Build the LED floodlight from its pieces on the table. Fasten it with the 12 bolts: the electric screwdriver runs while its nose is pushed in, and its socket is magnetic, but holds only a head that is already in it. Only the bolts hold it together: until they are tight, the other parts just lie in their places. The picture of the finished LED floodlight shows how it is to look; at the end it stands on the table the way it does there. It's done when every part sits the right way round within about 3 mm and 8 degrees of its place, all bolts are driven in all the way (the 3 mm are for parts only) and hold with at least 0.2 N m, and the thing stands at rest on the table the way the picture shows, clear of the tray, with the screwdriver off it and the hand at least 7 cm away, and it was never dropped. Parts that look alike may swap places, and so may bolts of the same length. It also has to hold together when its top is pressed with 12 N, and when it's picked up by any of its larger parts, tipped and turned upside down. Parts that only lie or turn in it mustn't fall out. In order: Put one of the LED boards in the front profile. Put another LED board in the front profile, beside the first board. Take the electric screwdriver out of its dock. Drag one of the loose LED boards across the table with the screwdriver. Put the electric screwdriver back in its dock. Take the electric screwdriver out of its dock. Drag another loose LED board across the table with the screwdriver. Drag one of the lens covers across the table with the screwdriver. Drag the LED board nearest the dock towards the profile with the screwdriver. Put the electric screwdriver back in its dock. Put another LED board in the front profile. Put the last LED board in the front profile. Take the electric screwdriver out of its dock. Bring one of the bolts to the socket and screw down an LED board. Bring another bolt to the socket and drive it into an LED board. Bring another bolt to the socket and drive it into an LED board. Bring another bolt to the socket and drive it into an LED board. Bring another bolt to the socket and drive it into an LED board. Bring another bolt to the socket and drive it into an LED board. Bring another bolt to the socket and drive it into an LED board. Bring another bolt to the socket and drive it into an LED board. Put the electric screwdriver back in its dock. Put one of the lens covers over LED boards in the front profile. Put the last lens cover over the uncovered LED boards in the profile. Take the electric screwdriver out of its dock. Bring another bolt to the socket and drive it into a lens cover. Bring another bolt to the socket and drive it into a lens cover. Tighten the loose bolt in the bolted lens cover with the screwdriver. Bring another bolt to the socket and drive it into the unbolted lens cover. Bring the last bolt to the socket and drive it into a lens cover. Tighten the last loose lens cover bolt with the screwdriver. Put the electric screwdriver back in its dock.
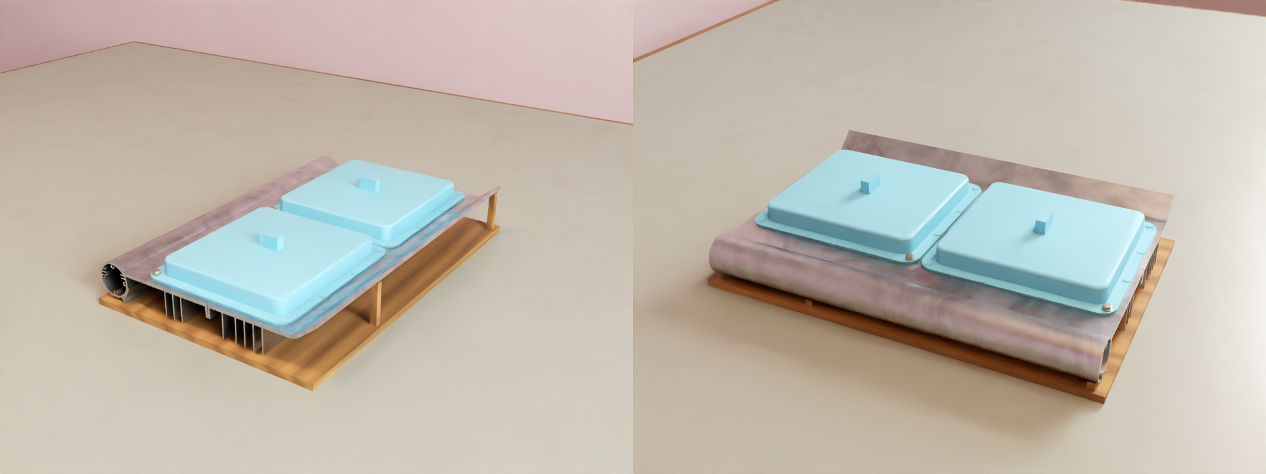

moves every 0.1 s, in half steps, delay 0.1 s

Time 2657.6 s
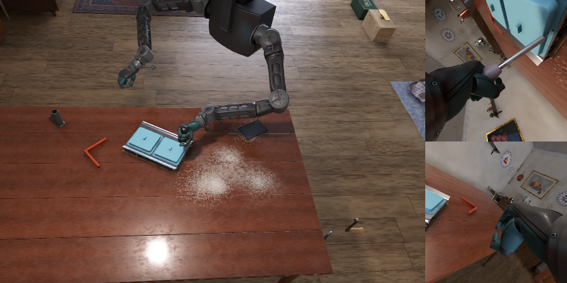C553 R406817568472591468440458432003t517534606i518560608m506543574r490540566e426760688 L492808468491505400599495491000t536437603i519465571m506466570r491469565e607776518

hold
Li502491486
hold
hold
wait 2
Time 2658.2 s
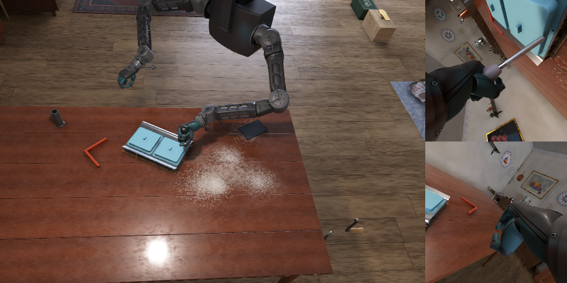C553 R406817568472591468440458432003t517534606i518560608m506543574r490540566e426760688 L492808468491505400599495491000t536437603i520465571m506466570r491469565e607776518

hold
hold
hold
hold
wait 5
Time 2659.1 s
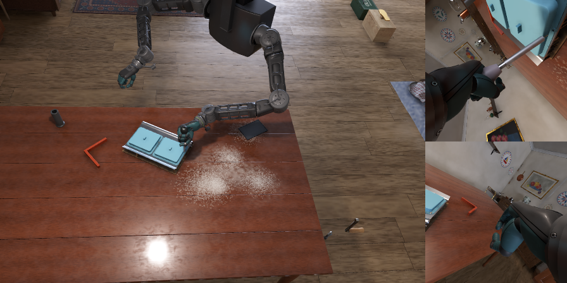C553 R406817568472591468440458432003t517534606i518560608m506543574r490540566e426760688 L492808468491505400599495491000t536437603i520465571m506466570r491469565e607776518

hold
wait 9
L500502500
L503506501502500499500
L503508501504500498500
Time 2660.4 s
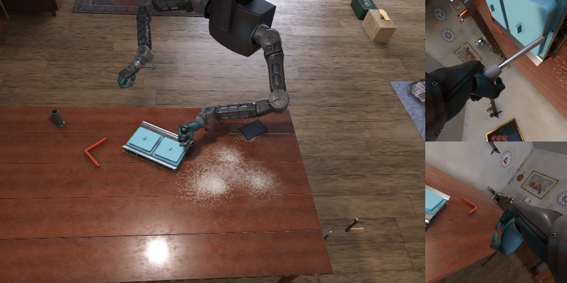C553 R406817568472591468440458432003t517534606i518560608m506543574r490540566e426760688 L492809468491505400599495491000t536437603i520465571m506466570r491469565e607776518

L501506502
L500502500
L500502500
L500502500
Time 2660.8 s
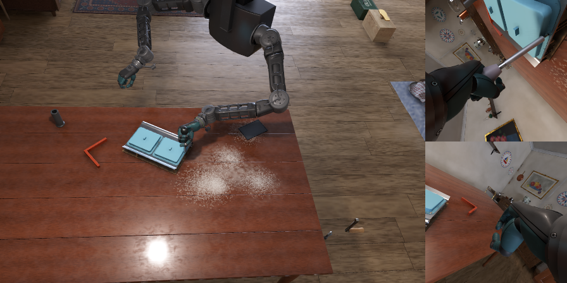C553 R406817568472591468440458432003t517534606i518560608m506543574r490540566e426760688 L493810468491506401599494491000t536437603i520465571m506466570r491469565e607776518

L500502500
L499502498
L499502498
L500502500
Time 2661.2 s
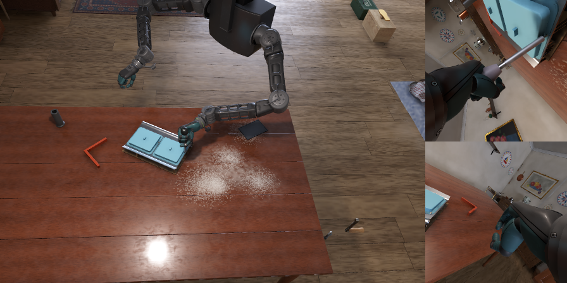C553 R406817568472591468440458432003t517534606i518560608m506543574r490540566e426760688 L493811468491506401599494491000t536437603i520465571m506466570r491469565e607776518

L500502500
L500502500
L500502500
L500504500
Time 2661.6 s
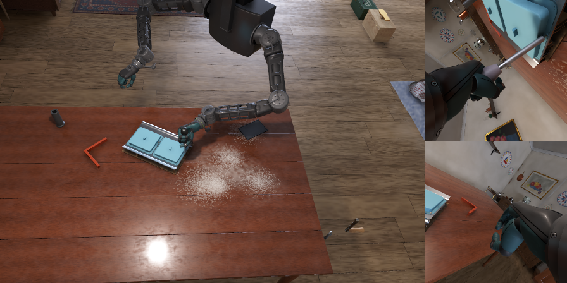C553 R406817568472591468440458432003t517534606i518560608m506543574r490540566e426760688 L493811468491506401599494491000t536437603i520465571m506466570r491469565e607776518

L500498500
hold
hold
hold
Lm499489490
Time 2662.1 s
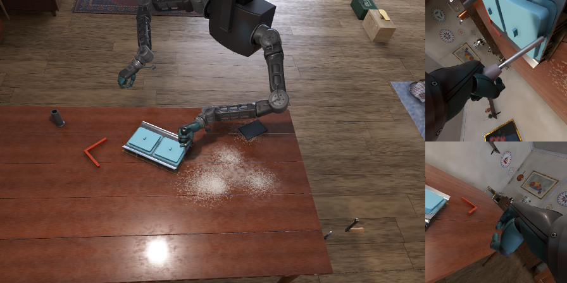C553 R406817568472591468440458432003t517534606i518560608m506543574r490540566e426760688 L493811468491506401599494491000t536437603i520465571m506466570r491469565e607776518

hold
hold
hold
hold
hold
Lm500489490
hold
Lr500490488
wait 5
Lr499490488
hold
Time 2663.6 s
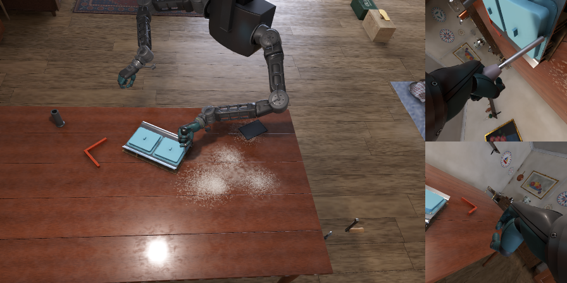C553 R406817568472591468440458432003t517534606i518560608m506543574r490540566e426760688 L493811468491506401599494491000t536437603i520465571m505466570r491469565e607776518

hold
hold
Lm500489489
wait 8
Lm500489490
hold
hold
hold
hold
hold
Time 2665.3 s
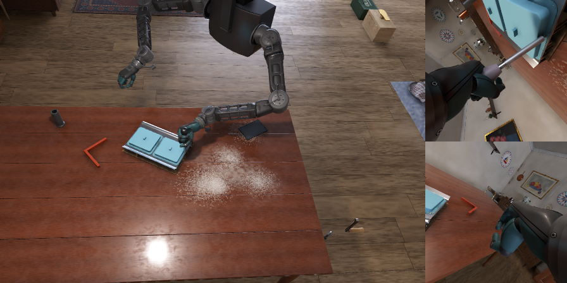C553 R406817568472591468440458432003t517534606i518560608m506543574r490540566e426760688 L493811468491506401599494491000t536437603i520465571m506466570r491469565e607776518

hold
hold
hold
Li501490487
hold
hold
Lr499490488
Li501491486
hold
hold
hold
hold
Li502491486
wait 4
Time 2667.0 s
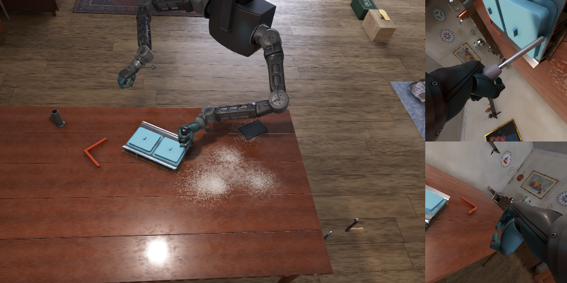C553 R406817568472591468440458432003t517534606i518560608m506543574r490540566e426760688 L493811468491506401599494491000t536437603i520465571m506466571r491469565e607776518

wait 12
Lm500490489
hold
hold
hold
hold
hold
hold
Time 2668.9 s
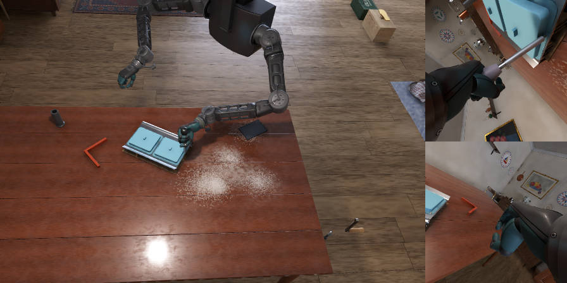C553 R406817568472591468440458432003t517534606i518560608m506543574r490540566e426760688 L493811468491506401599494491000t536437603i520465571m506466570r491469565e607776518

hold
hold
hold
Lr498490488
hold
hold
Lr499490488
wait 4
Lm499489490
Li501491485r500490488
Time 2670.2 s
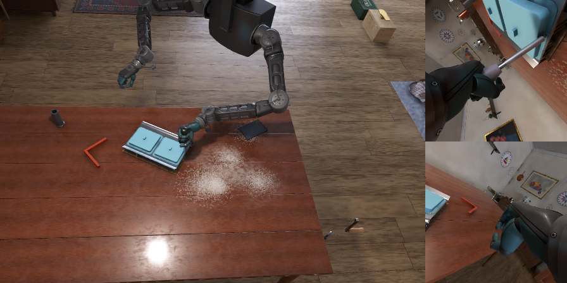C553 R406817568472591468440458432003t517534606i518560608m506543574r490540566e426760688 L493811468491506401599494491000t536437603i520465571m505466570r491469565e607776518

L499500498
Lm500489490
L499500498
L499500498
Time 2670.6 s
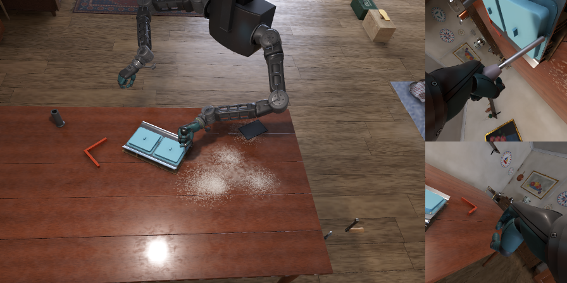C553 R406817568472591468440458432003t517534606i518560608m506543574r490540566e426760688 L493811468491506401599494491000t536437603i519465571m505466570r491469565e607777518

hold
L499500498
L498500496i502491486
hold
Lr499490488
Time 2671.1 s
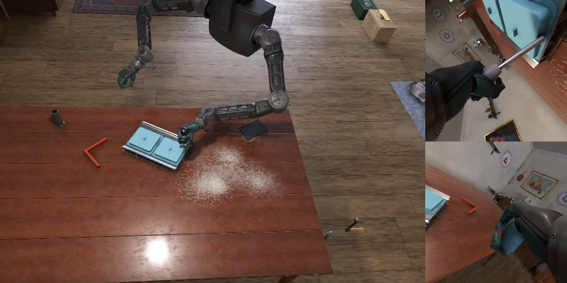C553 R406817568472591468440458432003t517534606i518560608m506543574r490540566e426760688 L492811467491506401599494491000t536437603i520465571m505466570r491469565e606777518

L500500500
Lm500489490
hold
L499500498
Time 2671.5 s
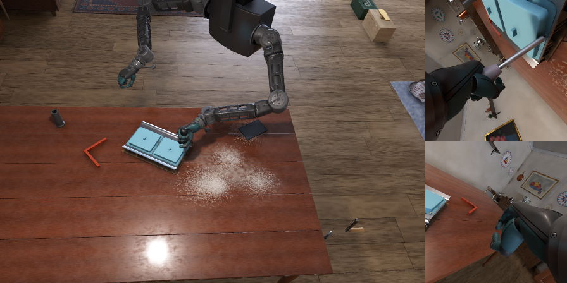C553 R406817568472591468440458432003t517534606i518560608m506543574r490540566e426760688 L492811468491506401599494491000t536437603i520465571m505466570r491469565e606777518

L499502498
hold
L500502500
L500498500
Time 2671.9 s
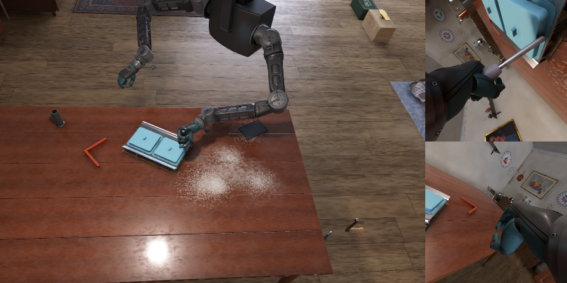C553 R406817568472591468440458432003t517534606i518560608m506543574r490540566e426760688 L492812467491506401599494491000t536437603i520465571m505466570r491469565e606777518

hold
L500498500
hold
hold
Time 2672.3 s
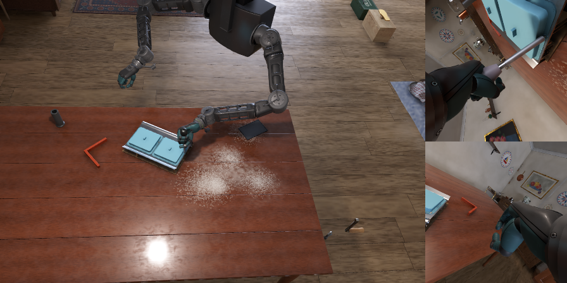C553 R406817568472591468440458432003t517534606i518560608m506543574r490540566e426760688 L492812467491506401599494491000t536437603i520465571m505466570r491469565e606777518

hold
hold
hold
hold
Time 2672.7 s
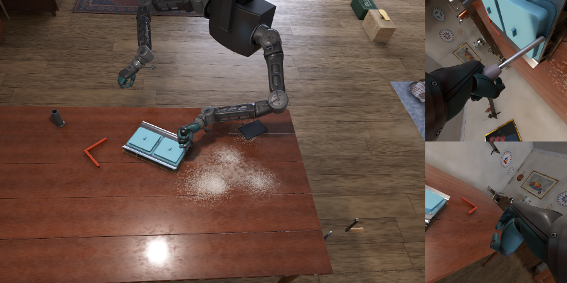C553 R406817568472591468440458432003t517534606i518560608m506543574r490540566e426760688 L492812467491506401599494491000t536437603i520465571m505466570r491469565e606777518

hold
hold
hold
hold
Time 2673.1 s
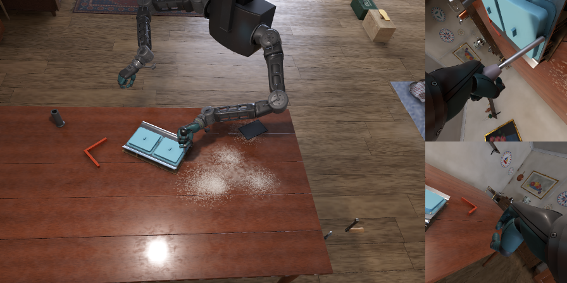C553 R406817568472591468440458432003t517534606i518560608m506543574r490540566e426760688 L492812467491506401599494491000t536437603i520465571m505466570r491469565e606777518

hold
hold
hold
hold
hold
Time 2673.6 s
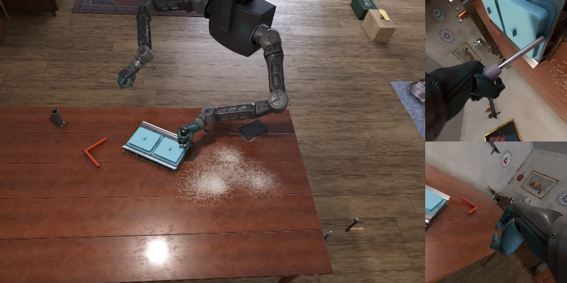C553 R406817568472591468440458432003t517534606i518560608m506543574r490540566e426760688 L492812467491506401599494491000t536437603i520465571m505466570r491469565e606777518

hold
hold
Lm500489489
hold
hold
hold
hold
hold
hold
hold
hold
hold
hold
hold
hold
Lm500489490
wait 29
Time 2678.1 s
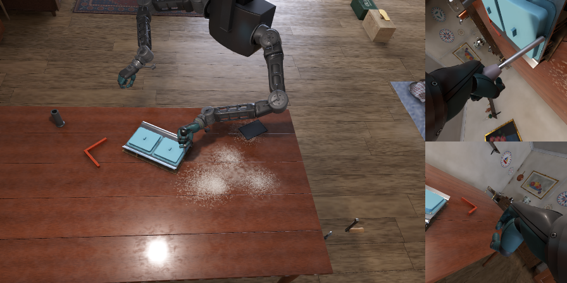C553 R406817568472591468440458432003t517534606i518560608m506543574r490540566e426760688 L492812467491506401599494491000t536437603i520465571m506466570r491469565e606777518

hold
hold
hold
hold
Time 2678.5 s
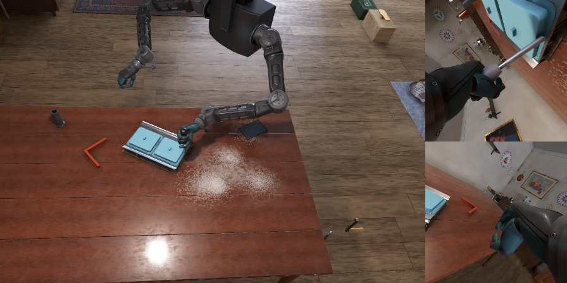C553 R406817568472591468440458432003t517534606i518560608m506543574r490540566e426760688 L492812467491506401599494491000t536437603i520465571m506466570r491469565e606777518

hold
hold
hold
hold
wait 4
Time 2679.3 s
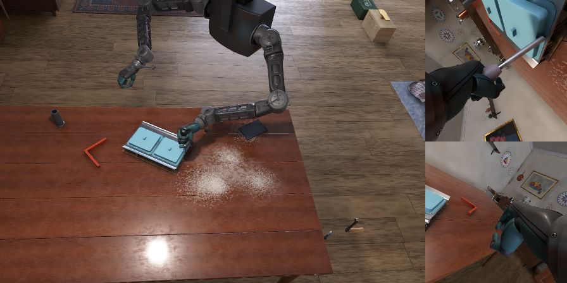C553 R406817568472591468440458432003t517534606i518560608m506543574r490540566e426760688 L492812467491506401599494491000t536437603i520465571m506466570r491469565e606777518

hold
hold
hold
Lm499489489
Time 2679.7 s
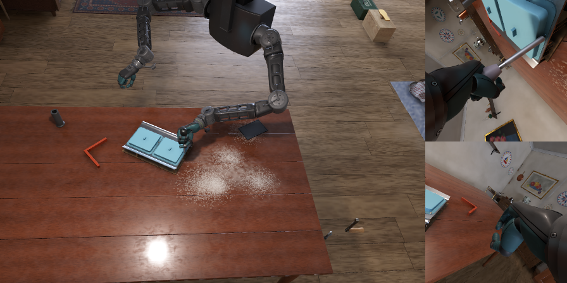C553 R406817568472591468440458432003t517534606i518560608m506543574r490540566e426760688 L492812467491506401599494491000t536437603i520465571m506466570r491469565e606777518

hold
hold
hold
hold
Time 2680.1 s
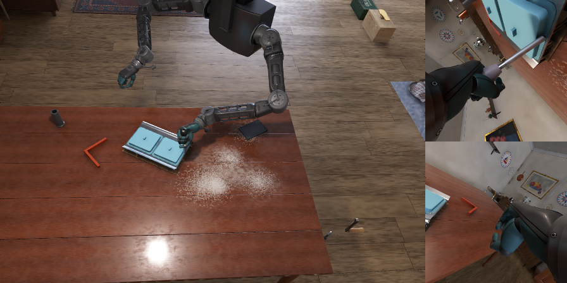C553 R406817568472591468440458432003t517534606i518560608m506543574r490540566e426760688 L492812467491506401599494491000t536437603i520465571m505466570r491469565e606777518

hold
hold
Lm500489490
hold
